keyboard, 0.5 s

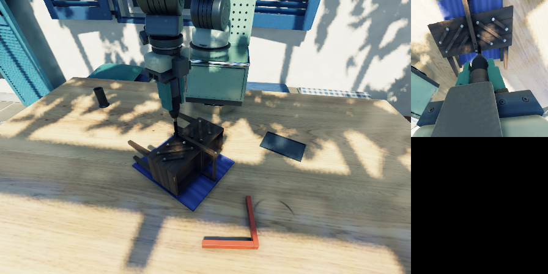R -79 257 428, 0 100 0, -60 0 -80, 32. Camera 502, 1 66 75, 100 -1 0

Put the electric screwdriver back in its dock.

> a28 r40 w26 e3 x32
